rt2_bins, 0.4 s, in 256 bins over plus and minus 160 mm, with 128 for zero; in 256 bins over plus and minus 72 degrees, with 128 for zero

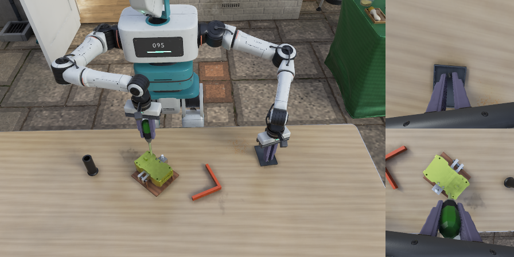R 448 -44 214, -1 -1 -100, -17 -99 1, 32. L 434 467 26, 0 0 -100, 34 -94 0, 13. Base. Camera 1278 155 1173, -67 -2 -75, 1 100 -3

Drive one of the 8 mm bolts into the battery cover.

0 128 128 127 128 128 128 255 128 128 128 128 128 128 228 128 128 128
